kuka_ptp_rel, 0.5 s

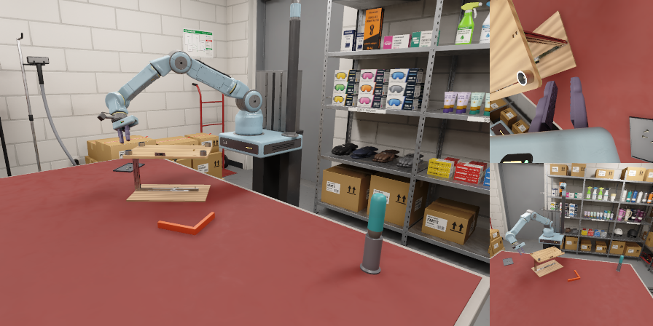R joints 15 58 -10 72 30 75 77, 697 -105 193, 18 56 -81, 58 -72 -38, 20. Torso joints 588. Base. Camera 1219 1221 450, -66 -71 -26, -73 68 1

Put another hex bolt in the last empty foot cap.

PTP_REL {A1 -2.31, A2 6.13, A3 -13.38, A4 -2.85, A5 -6.28, A6 -1.44, A7 16.93}
GRIP(20.7)
